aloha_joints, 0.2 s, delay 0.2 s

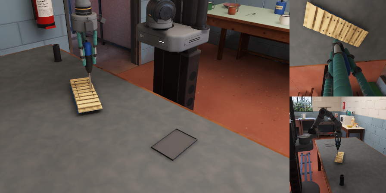R joints -44 67 24 112 -13 52 -79, 483 -23 176, 0 0 -100, 66 -75 0, 34. Torso joints 747. Base. Camera 1081 915 612, -62 -61 -49, -71 71 1
[-0.766, 1.172, 0.414, 1.951, -0.234, 0.901, -1.374, 0.27, 0.747, 0.000, 0.000, 0.000]

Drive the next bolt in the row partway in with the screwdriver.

[-0.766, 1.176, 0.404, 1.958, -0.235, 0.904, -1.379, 0.16, 0.747, 0.000, 0.000, 0.000]
